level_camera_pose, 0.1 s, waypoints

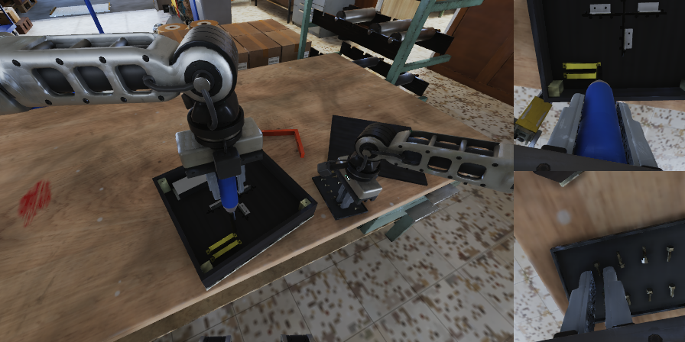R 233 487 326, 0 100 0, -26 0 96, 10. L -51 302 230, 0 100 -1, 94 0 35, 32. Base. Head -1 48. Camera 1267, 0 75 67, 100 0 0
R558622332500600500474500596010 L487576307500600499594500535032 B500500500 E500500

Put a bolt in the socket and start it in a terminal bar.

R558623331499600500474500596010 L487578307500600500594500535000 E496500
